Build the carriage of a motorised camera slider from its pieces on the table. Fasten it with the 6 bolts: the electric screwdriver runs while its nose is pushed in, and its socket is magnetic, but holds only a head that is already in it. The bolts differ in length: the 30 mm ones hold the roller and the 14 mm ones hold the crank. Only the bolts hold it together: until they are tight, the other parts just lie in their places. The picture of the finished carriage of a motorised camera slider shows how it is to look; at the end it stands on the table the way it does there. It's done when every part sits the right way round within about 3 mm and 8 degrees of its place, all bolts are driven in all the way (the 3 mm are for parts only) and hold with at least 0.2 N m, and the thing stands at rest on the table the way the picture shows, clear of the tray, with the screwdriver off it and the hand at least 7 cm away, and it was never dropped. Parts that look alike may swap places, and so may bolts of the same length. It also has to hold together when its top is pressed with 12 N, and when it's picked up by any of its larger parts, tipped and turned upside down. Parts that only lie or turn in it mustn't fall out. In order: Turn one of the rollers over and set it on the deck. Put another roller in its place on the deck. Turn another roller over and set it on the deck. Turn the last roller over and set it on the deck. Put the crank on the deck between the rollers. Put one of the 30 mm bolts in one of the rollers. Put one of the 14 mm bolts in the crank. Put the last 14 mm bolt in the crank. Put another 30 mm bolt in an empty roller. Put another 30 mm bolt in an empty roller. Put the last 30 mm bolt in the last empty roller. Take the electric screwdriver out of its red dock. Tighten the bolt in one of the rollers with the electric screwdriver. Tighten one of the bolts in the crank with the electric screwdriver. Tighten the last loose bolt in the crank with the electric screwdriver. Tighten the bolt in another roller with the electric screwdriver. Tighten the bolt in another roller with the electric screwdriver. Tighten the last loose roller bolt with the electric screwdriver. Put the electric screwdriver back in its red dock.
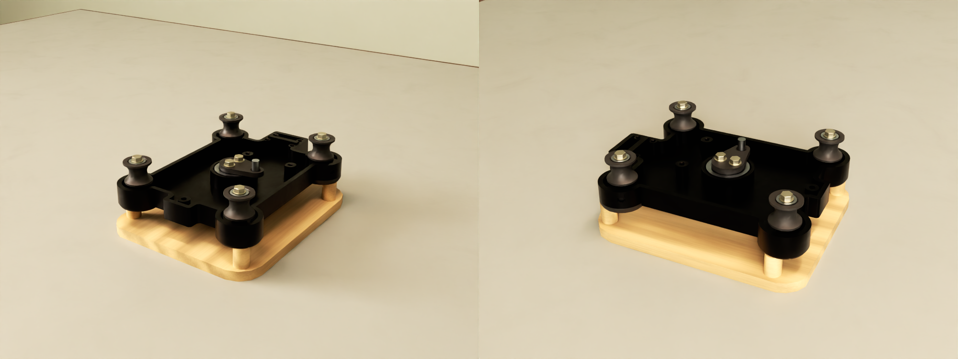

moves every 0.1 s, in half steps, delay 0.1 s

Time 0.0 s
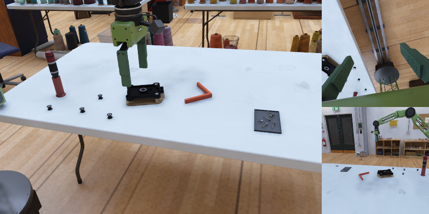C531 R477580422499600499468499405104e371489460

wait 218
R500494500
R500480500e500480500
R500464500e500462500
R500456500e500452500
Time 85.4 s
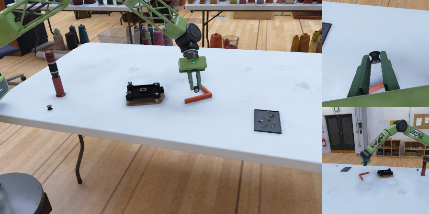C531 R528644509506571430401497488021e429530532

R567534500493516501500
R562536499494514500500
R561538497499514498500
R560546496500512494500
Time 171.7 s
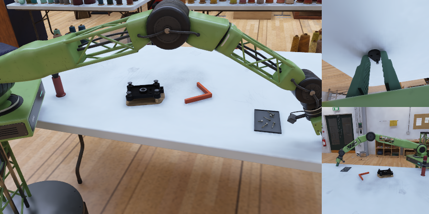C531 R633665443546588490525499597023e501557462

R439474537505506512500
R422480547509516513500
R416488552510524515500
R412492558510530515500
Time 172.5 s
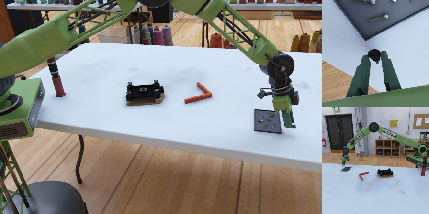C531 R603657462530595489552494585023e491528474

R405492556505534512500
R405492556504534510500
R408492556501534510500
R410492557499534508500
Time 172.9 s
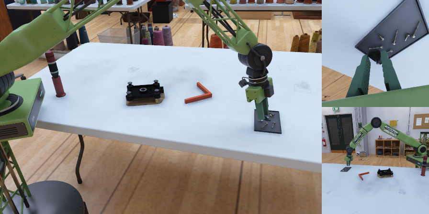C531 R583655474519597486572496569023e485516482

R407494557499532508500
R405492559499532508500
R405492559498532507500
R408490559497530505500
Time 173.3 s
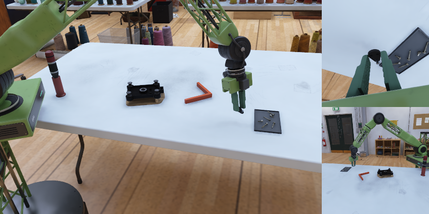C531 R563654486511598482586500550023e478507492

R407490560495530504500
R408492559493530504500
R411492559493528504500
R412490558493526501500
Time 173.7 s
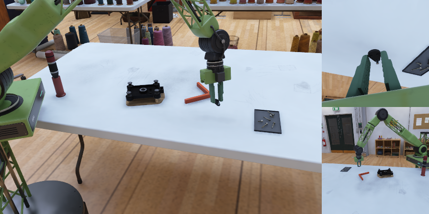C531 R543651499504597476595503530023e471498503

R410490557493526501500
R411490556493520501500
R418490552494512502500
R435492544495506504500
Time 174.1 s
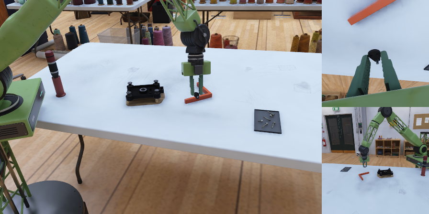C531 R522649512500595470599504512023e461490516

R457496530
R476500515498498504500
R491500505
R498500501500500500500
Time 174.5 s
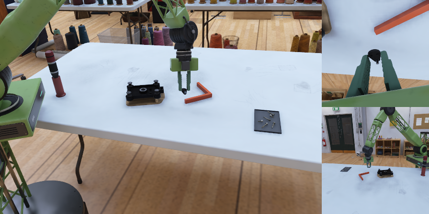C531 R514648518497595468599506511023e459489520

hold
hold
hold
B502499505
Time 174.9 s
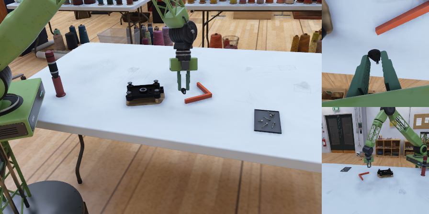C531 R514648518497595468599506511023e458489520

B508495519
B515491537
B521488549
B521486550
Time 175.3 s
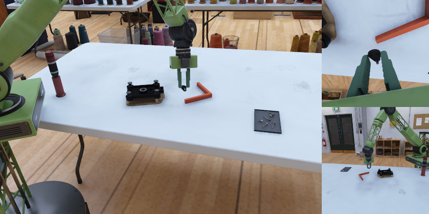C531 R515648527499595469599506516023e460489526

B516488539
B508494521
hold
hold
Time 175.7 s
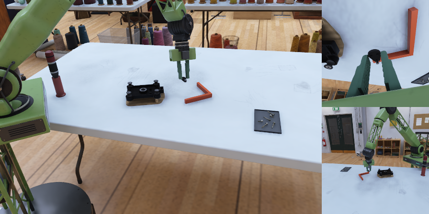C531 R516648547503595468596506527023e461489539

hold
hold
hold
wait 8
R496496498
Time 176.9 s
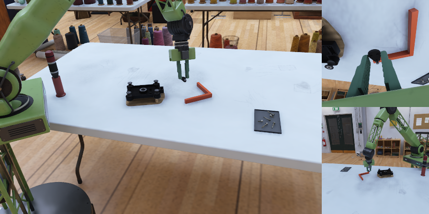C531 R516648546503595469596506527023e461489539

R486488499
R469476495499504498500
R448464489495510497500
R432458485492516497500
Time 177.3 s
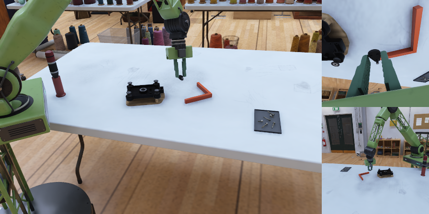C531 R509643545503594467597505524023e456483538

R415466484492518497500
R403480483492520497500
R396492484489520496500
R398504483489520496500
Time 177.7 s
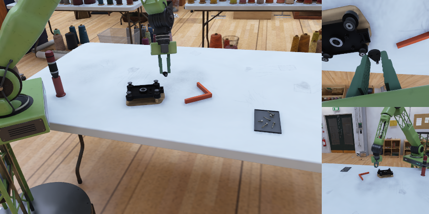C531 R492638542502592462599503512023e448477539

R400518486490520495500
R410534485492520497500
R430552489493518498500
R457560493494512500500
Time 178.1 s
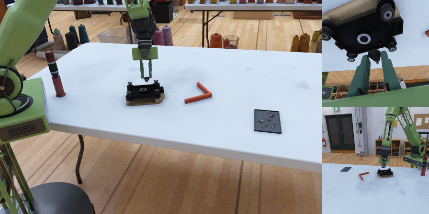C531 R471645538499589455600499496023e444478548

R479552497497506500500
R494534500
R502516499
hold
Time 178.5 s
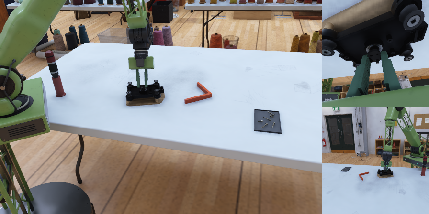C531 R468653538498589454600499493023e448484552

hold
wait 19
R500504500
R500506500
R501508502
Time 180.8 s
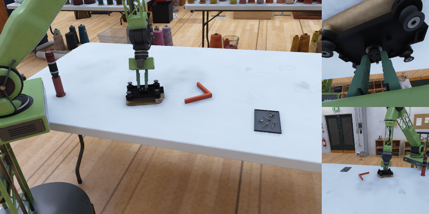C531 R468653538498589454600499493023e448485552

R500506500
hold
hold
hold
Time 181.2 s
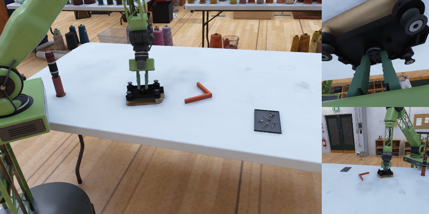C531 R468654538498589454600499493023e449486553

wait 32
R500500500500500500515
R500500500500500500509
hold
hold
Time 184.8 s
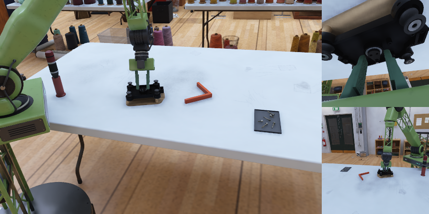C531 R468654538498589454600499493032e449485553

R500498500
R500486500
R506470498502500499490
R529456485502506496500
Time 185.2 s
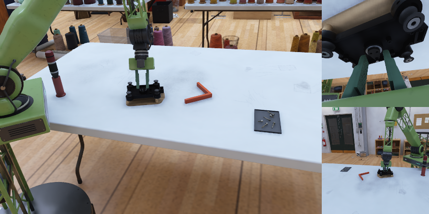C531 R468652538498589454600499493028e448485552

R559452473501510492500
R578458461498510491500
R587466456493510495500
R593474451489510499500
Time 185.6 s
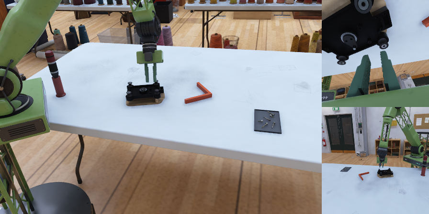C531 R484642530499588453599493486023e449478540

R593480448487510501500
R594486447486508502500
R594490447486508502500
R596494449484510503500
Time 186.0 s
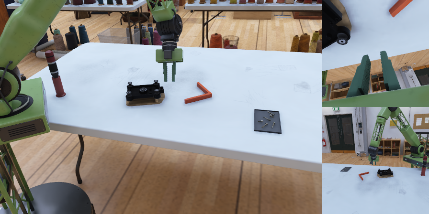C531 R504639519494583445598494479023e459484531

R596494449485510505500
R594498450488508505500
R593500448488508505500
R593500448488510505500
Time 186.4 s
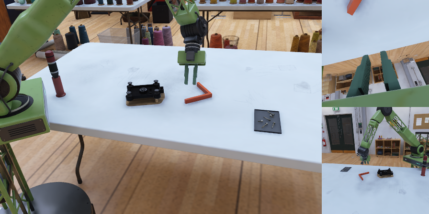C531 R522638509487578439596495473023e468491526

R594502450490510504500
R593500451490510504500
R594500453491510505500
R594504453492510507500
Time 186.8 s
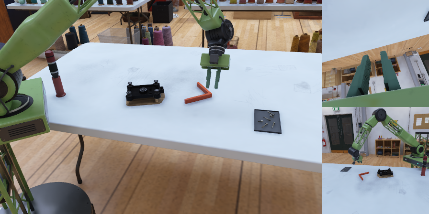C531 R543637498479573435594497466023e481502519

R591508450493512504500
R591514450494512502500
R591518452495510504500
R590522454495510504500
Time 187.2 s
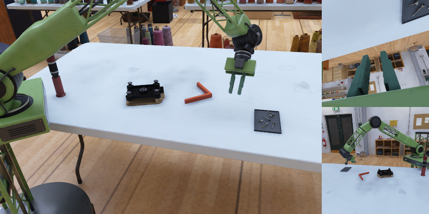C531 R565640486469569435590499456023e496523510

R588530455495510504500
R584538453497510503500
R581546453498510501500
R578550459499508498500
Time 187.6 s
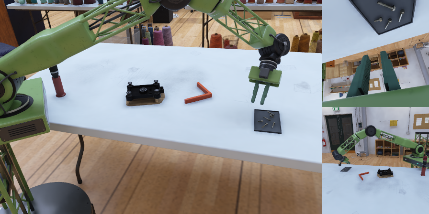C531 R583647477461567437586501449023e508547503

R572552464500506494500
R548546476500504494500
R524536487499502496500
R509522498
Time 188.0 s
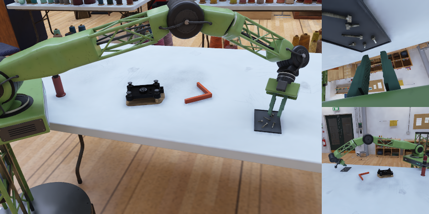C531 R593656471460568439584499445023e513563499

hold
hold
hold
hold
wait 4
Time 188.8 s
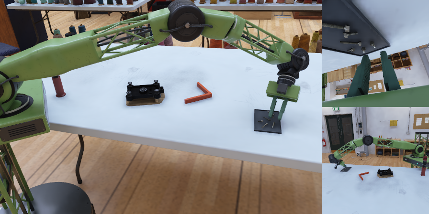C531 R594658471461568438584498445023e514566499

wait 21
R500502500500500500492
R500514500500496500500
R503528500500492500500
R503530500500494500500
R502524499
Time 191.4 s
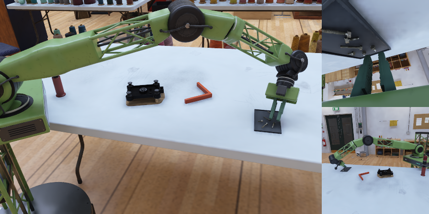C531 R594661471463568437585498448015e514567499

R502514499
hold
R500502500
R500502500500498500486
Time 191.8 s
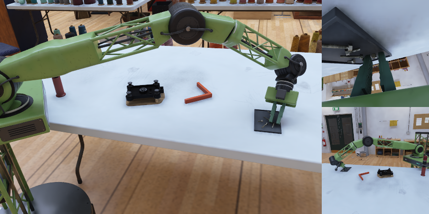C531 R595664471463568437586498449015e515569499

hold
hold
hold
hold
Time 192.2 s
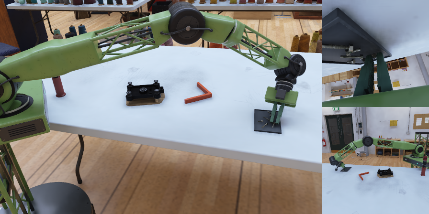C531 R595664471464568436586498449008e514568499

hold
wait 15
R498496501
R496482501
R485464507501498502500
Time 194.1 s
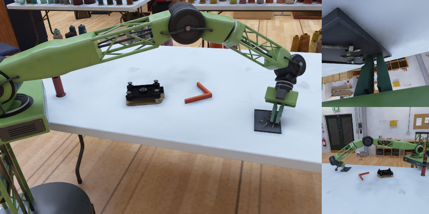C531 R594664471464568436586498449008e514568499

R462454523498494504500
R442452537498488504500
R430454545498480501500
R425458544500474497500
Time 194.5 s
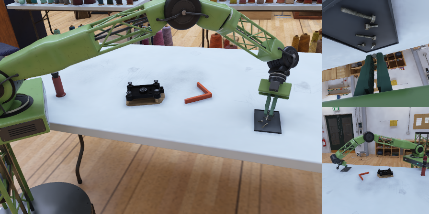C531 R587655475466567434589500454008e510553503

R420464545503470495500
R419466547506470492500
R417470551509468492500
R415474555512468492500
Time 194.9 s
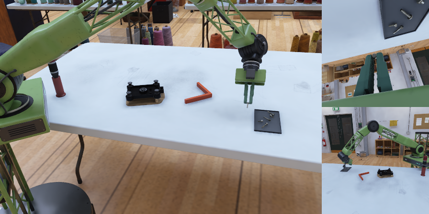C531 R568646486486570430597496477008e493519514

R414478554516468491500
R413482552519470491500
R411488551520470493500
R413494552524472495500
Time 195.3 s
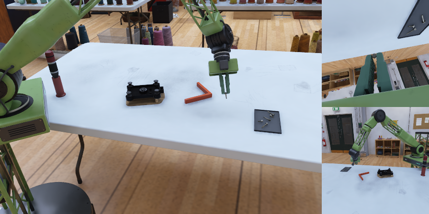C531 R552642496506576436600491498008e480502518

R413496552527474495500
R413496552529474496500
R411496551531476499500
R413494549533478501500
